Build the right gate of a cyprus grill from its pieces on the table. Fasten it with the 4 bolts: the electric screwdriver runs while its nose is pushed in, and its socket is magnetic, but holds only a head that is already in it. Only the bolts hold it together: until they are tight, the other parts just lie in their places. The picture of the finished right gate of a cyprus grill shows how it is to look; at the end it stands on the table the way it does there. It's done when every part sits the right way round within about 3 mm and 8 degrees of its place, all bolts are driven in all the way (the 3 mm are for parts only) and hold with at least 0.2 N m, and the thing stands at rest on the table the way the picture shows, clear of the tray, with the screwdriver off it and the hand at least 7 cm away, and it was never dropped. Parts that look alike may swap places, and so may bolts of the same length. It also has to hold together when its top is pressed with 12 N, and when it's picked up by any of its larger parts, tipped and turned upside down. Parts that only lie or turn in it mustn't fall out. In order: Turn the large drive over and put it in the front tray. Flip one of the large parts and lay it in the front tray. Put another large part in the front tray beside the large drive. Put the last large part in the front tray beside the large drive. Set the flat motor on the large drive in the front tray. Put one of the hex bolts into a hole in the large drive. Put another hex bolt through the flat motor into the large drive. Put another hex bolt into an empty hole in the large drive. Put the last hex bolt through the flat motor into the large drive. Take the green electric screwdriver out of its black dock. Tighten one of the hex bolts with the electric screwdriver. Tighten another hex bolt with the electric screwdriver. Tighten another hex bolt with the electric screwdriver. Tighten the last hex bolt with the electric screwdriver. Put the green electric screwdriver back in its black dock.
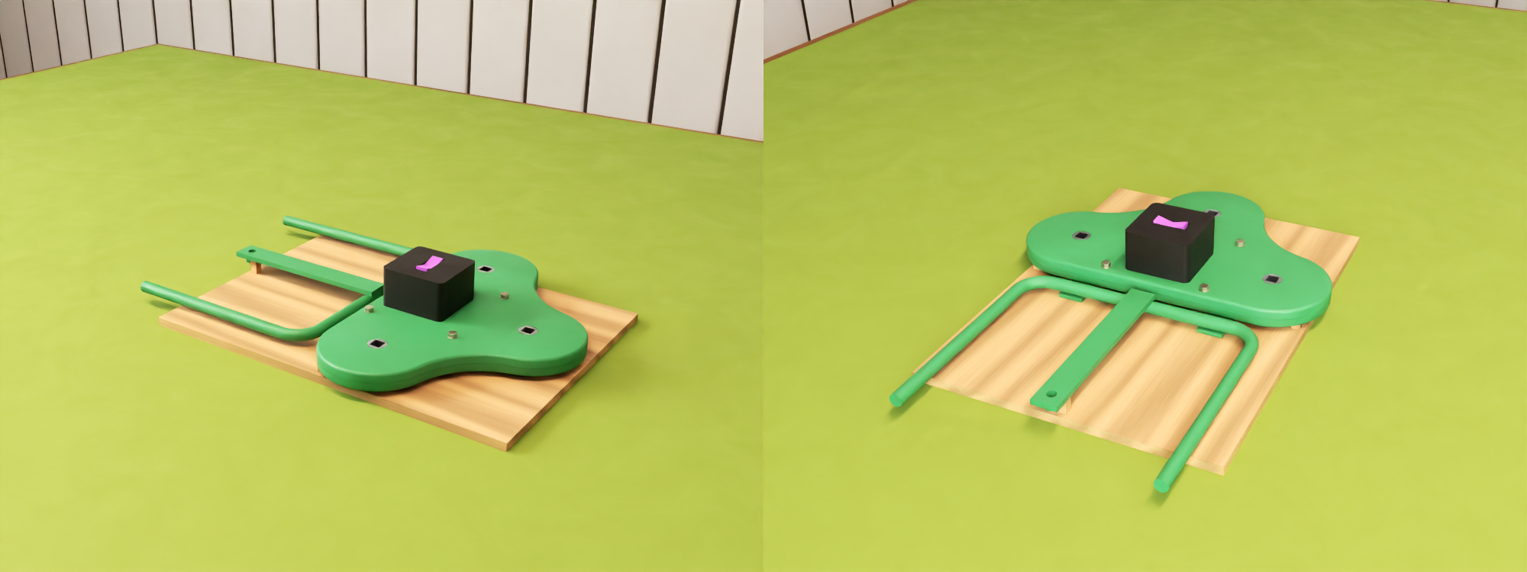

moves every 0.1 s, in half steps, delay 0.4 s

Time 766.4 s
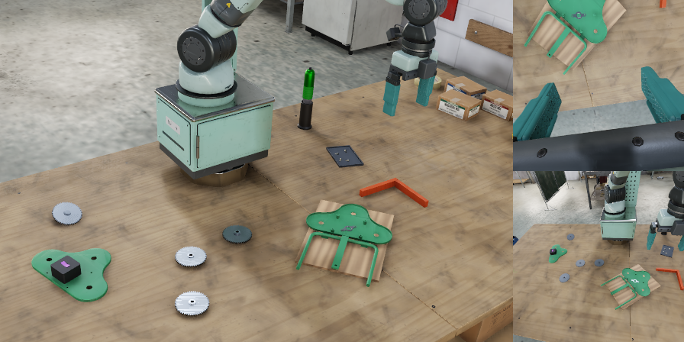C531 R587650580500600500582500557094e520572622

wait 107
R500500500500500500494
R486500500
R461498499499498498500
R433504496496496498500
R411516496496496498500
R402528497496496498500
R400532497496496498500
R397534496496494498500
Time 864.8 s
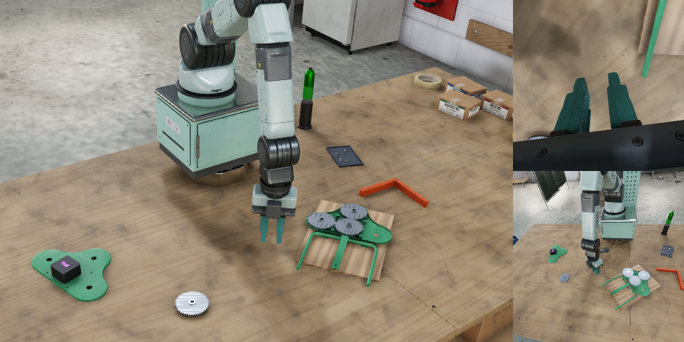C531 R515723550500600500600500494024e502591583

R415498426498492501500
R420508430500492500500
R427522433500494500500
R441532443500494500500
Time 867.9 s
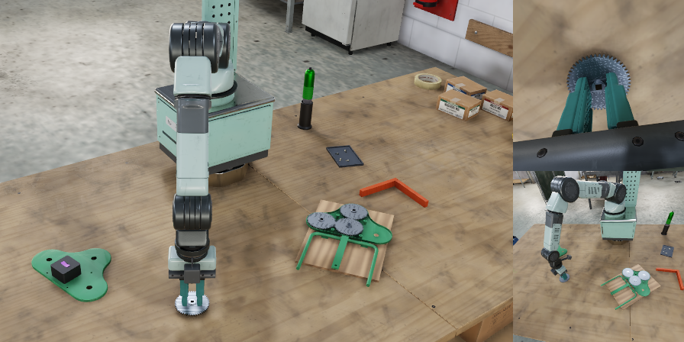C531 R475737513500600500600500508020e472615564

R502502499
R502504499
hold
R501502502
R501502502500500500496
hold
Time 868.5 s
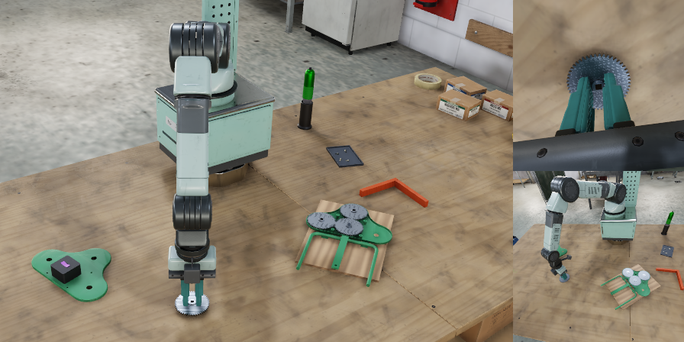C531 R475737513500600500600500508016e472615564

hold
hold
hold
hold
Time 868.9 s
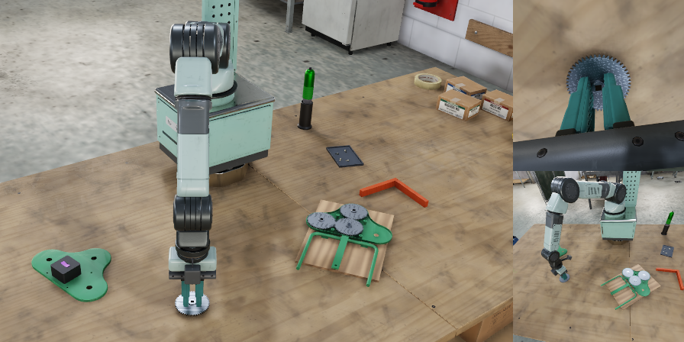C531 R475738513500600500600500508015e472615564

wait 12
R500502500
hold
hold
hold
hold
hold
hold
hold
R503496501500500500496
R511480505
R523464513
R549456530500504500500
R571462546500506500500
R587474553500508500500
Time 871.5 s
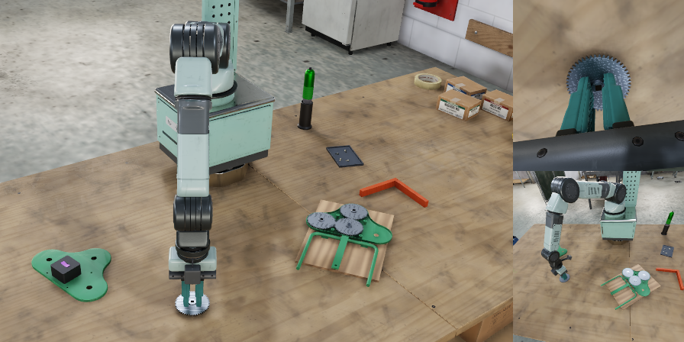C531 R475738514500600500600500508015e472615564

R593486554500508500500
R592492552500506500500
R590494553500506500500
R593494554500508500500
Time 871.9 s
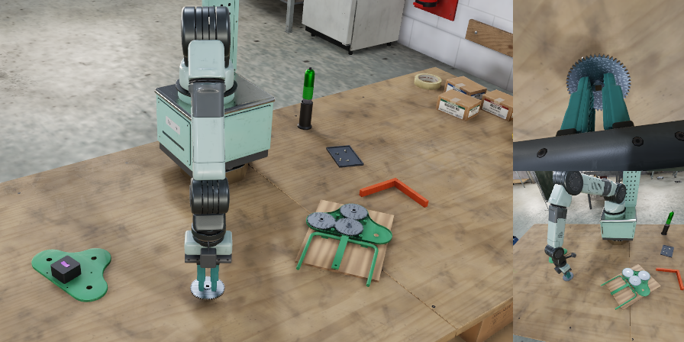C531 R485730520500600500600500506015e479606568

R597496556502508499500
R597494556502508499500
R594494555500506500500
R597492556500506500500
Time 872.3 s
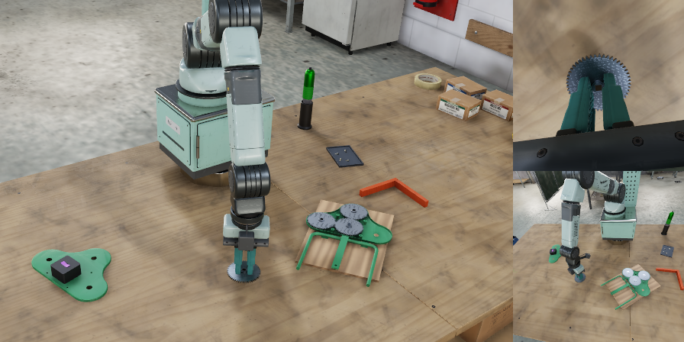C531 R504728531500600499600500500015e493600573

R595492557500506500500
R593492558500508500500
R595494560500508500500
R593494558500506500500
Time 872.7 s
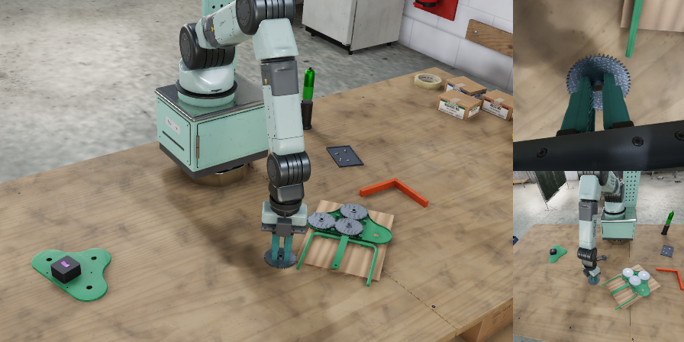C531 R524727543500600500600500495015e508598581

R595492557500506500500
R593492558500506500500
R593494558500508500500
R593498558502508499500
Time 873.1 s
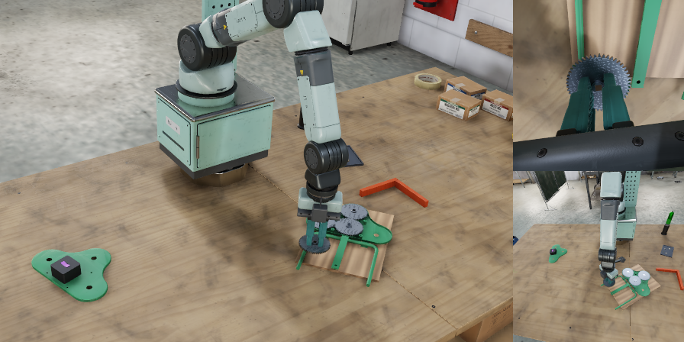C531 R545726555500600500599500489015e522597591

R594506555501506497500
R582520549499506498500
R566532542500506500500
R538536525
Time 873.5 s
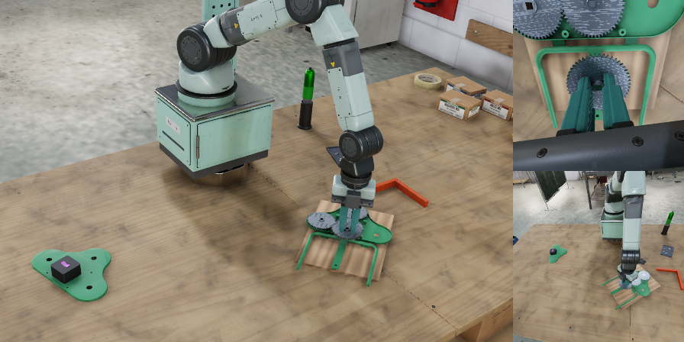C531 R565724568499600500599501484015e535598602

R519530511
R507516503
hold
hold
